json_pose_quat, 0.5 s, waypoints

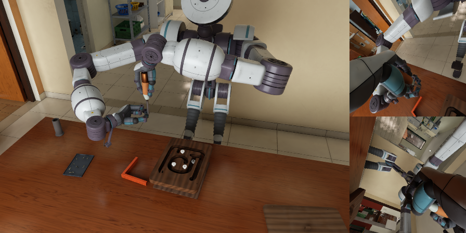R 521 -184 242, -34 94 -4, -94 -33 9, 0, tips 26 49 133, 28 66 135, 9 55 83. L 521 -187 366, 6 1 -100, 59 81 4, 25, tips 21 -32 153, 35 -77 154, 9 -78 154. Base. Camera 1540 242 971, -79 -23 -56, -27 96 -2
{"right": {"position": [0.521, -0.184, 0.242], "rotation": [0.372, -0.570, 0.441, 0.585], "gripper": 0.000, "thumb": [0.026, 0.049, 0.133], "index": [0.028, 0.066, 0.135], "middle": [0.009, 0.055, 0.083]}, "left": {"position": [0.521, -0.187, 0.366], "rotation": [0.026, 0.309, 0.951, 0.015], "gripper": 0.025, "thumb": [0.021, -0.032, 0.153], "index": [0.035, -0.077, 0.154], "middle": [0.009, -0.078, 0.154]}, "base": [0.000, 0.000, 0.000]}

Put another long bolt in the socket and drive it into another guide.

{"right": {"position": [0.520, -0.184, 0.244], "rotation": [0.372, -0.571, 0.441, 0.584], "thumb": [0.025, 0.052, 0.132], "index": [0.028, 0.064, 0.134], "middle": [0.009, 0.054, 0.083]}, "left": {"position": [0.520, -0.187, 0.361], "gripper": 0.010, "thumb": [0.023, -0.060, 0.145], "index": [0.033, -0.066, 0.151], "middle": [0.008, -0.062, 0.146]}}
